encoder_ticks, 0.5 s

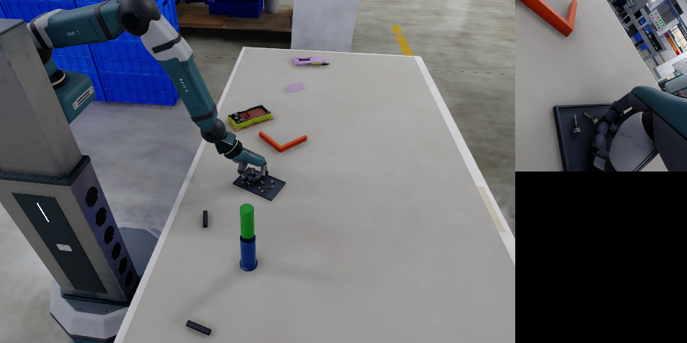R joints 89 68 92 -21 -15, 73 -606 760, -16 -7 -98, 22 -97 4, 0, tips 18 38 106, 20 52 108, 6 44 65. Torso joints 710. Base. Camera -763 -732 1551, 74 10 -66, 14 -99 0
3065,2825,3095,1815,1875,0,18,38,106,20,52,108,6,44,65,710,0,0,2048

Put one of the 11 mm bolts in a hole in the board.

3065,2805,3110,1821,1875,1,18,42,104,20,48,105,7,45,62,710,0,0,2048
